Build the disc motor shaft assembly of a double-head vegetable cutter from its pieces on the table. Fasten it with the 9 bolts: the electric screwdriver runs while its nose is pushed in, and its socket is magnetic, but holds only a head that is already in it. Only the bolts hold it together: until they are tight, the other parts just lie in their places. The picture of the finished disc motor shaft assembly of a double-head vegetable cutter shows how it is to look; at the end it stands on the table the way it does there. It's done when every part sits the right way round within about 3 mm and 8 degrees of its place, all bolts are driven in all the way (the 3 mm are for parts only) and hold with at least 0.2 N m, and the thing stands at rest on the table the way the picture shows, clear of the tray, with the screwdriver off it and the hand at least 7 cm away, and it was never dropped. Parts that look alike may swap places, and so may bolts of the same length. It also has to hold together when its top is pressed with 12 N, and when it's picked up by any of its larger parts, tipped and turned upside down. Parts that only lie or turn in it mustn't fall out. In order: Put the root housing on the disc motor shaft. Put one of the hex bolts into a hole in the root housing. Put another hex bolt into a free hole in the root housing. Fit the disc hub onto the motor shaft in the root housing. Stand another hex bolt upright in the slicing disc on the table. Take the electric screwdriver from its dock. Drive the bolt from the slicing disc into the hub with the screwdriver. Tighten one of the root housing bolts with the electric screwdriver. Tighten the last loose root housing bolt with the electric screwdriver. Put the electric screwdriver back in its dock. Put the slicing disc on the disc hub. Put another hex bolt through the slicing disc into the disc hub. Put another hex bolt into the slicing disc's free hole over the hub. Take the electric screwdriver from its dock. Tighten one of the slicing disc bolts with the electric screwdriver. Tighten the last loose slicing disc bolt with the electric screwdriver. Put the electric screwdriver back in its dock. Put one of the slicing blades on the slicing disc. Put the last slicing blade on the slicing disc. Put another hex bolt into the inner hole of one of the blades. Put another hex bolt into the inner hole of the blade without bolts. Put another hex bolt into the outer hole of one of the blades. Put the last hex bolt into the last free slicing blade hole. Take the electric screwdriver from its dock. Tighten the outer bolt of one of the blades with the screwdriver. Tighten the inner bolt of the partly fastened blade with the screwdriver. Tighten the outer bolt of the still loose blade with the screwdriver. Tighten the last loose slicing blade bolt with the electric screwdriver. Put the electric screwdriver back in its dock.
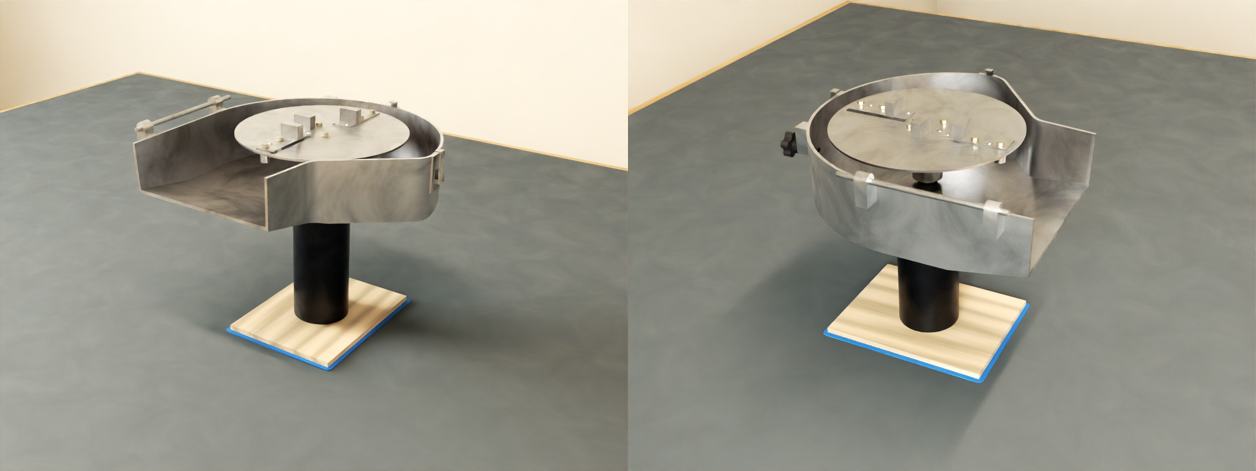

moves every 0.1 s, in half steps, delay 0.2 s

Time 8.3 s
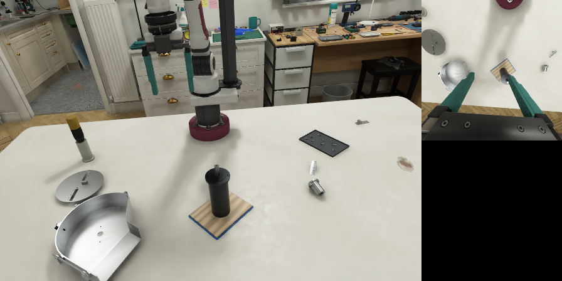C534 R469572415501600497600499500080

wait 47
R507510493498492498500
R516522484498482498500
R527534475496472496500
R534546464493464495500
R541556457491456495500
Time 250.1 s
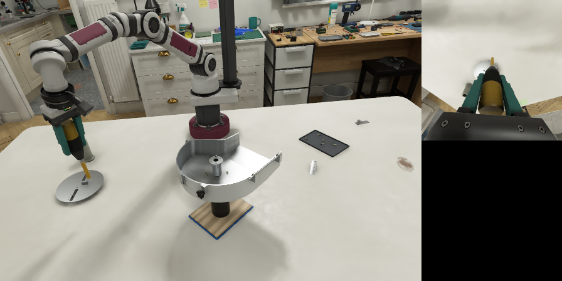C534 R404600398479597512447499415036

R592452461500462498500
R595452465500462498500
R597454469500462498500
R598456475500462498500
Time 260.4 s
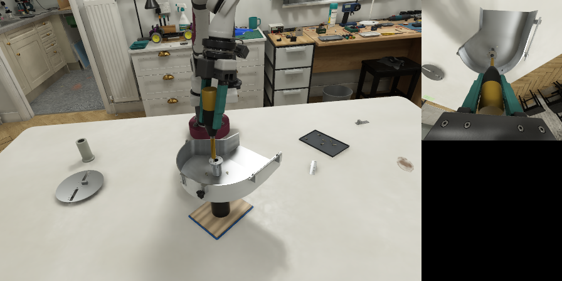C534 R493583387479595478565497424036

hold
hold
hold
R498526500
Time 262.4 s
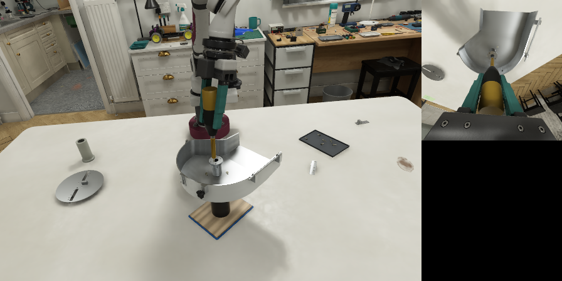C534 R493583387479595478565497424036

hold
hold
R500524500
R500512500
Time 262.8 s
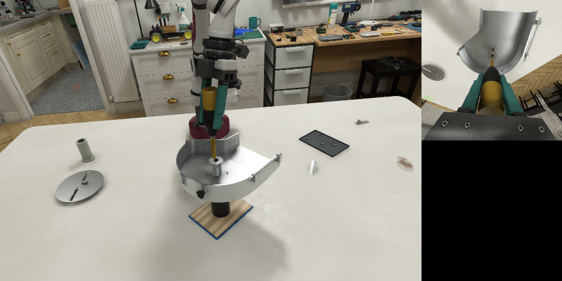C534 R493583387479595478565497424036

R502502498
R500502498
R500504500
hold
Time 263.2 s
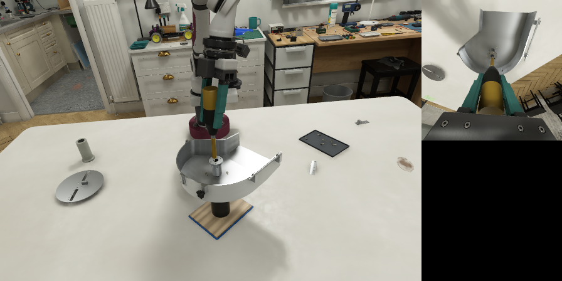C534 R493582387479595479565498424036

hold
hold
hold
hold
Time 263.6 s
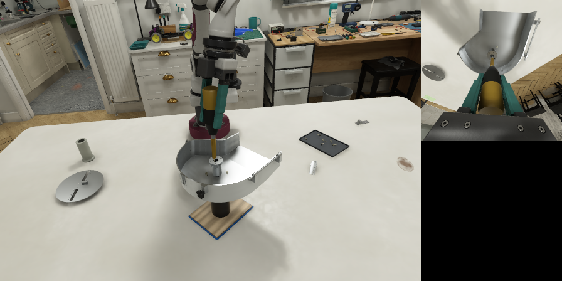C534 R493582387479595479565498424036

hold
hold
hold
R498504500
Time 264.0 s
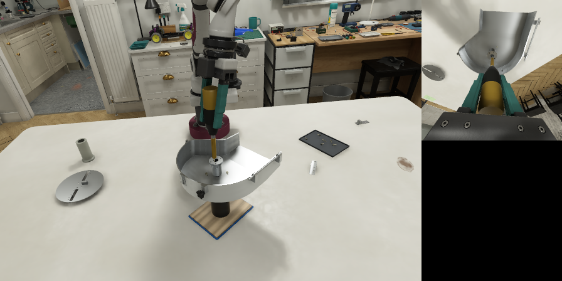C534 R493582387479595479565498424036

R500502500
R500502502
R502504502
R504502500
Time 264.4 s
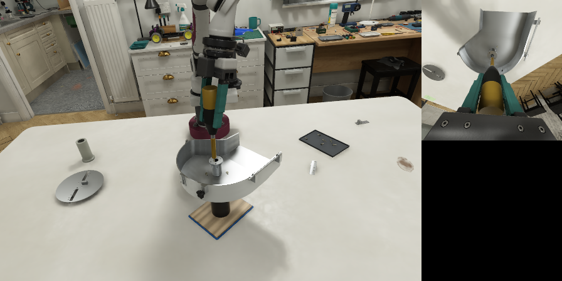C534 R493582387479595479565498424036

hold
R502504498
R498504498
R498502498
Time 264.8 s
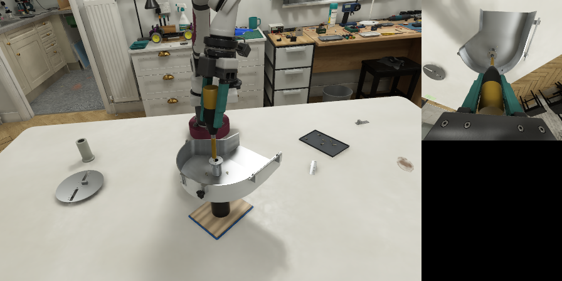C534 R493582387478595479565498424036

hold
R498502500
R496502502
hold
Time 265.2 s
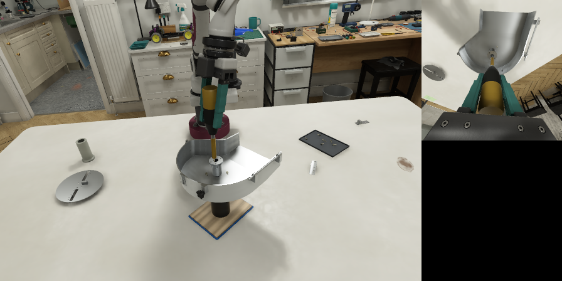C534 R493582387479596480565498424036

R500502504
hold
hold
R502502504
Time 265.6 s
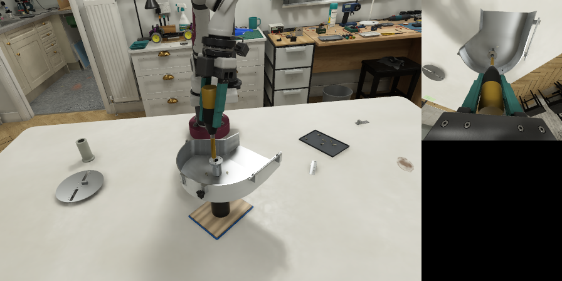C534 R493582387479595478565497424036

R504502502
R504500500
R504502500
R502500498
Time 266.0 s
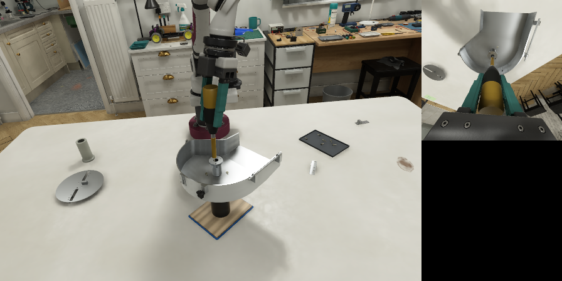C534 R493582388479595479565498424036

R500498498
R498500500500502500500
R498502500
R500502500
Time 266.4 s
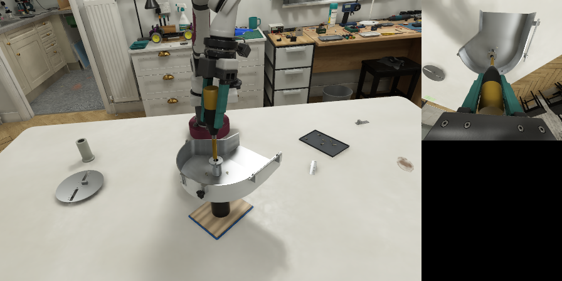C534 R494582387479596479565498424036

R500502500
R500502500
R500502500
R500502500500502500500
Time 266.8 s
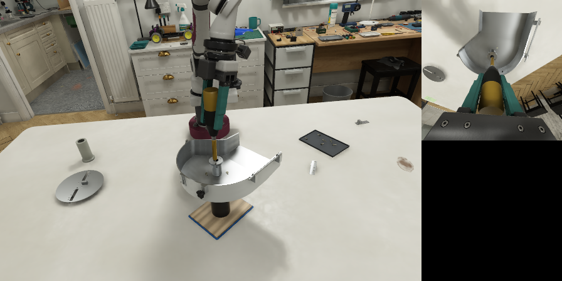C534 R493583387479596480564498423036

hold
R500500500
R500502500
R500504500
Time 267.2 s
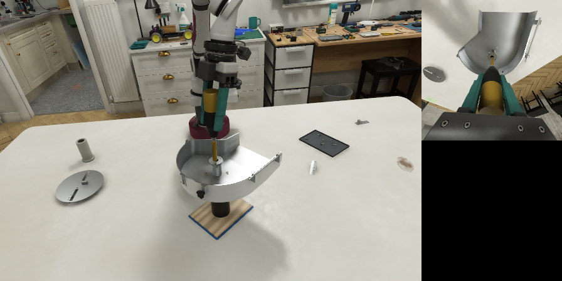C534 R493584387479596480564498423036

hold
R502502500
R502502500500502500500
R500504500
